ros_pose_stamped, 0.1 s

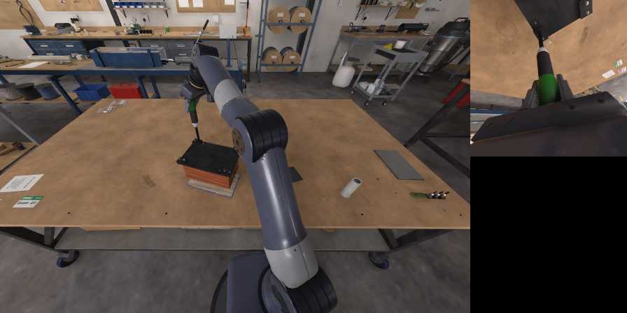R 634 342 373, 24 43 -87, -87 50 1, 35. Base. Head 0 45. Camera 21 154 698, 70 0 -71, 0 -100 0
pose: {position: {x: 0.6342, y: 0.3420, z: 0.3727}, orientation: {x: -0.483, y: 0.837, z: 0.132, w: 0.221}}
gripper: {position: 0.0348}
base: {forward: 0.0000, left: 0.0000, turn_left: 0.000}
head: {pan: -0.001, tilt: 0.792}

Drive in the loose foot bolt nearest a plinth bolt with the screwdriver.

pose: {position: {x: 0.6348, y: 0.3430, z: 0.3660}, orientation: {x: -0.482, y: 0.838, z: 0.132, w: 0.217}}
gripper: {position: 0.0003}
base: {forward: -0.0001, left: 0.0001, turn_left: 0.000}
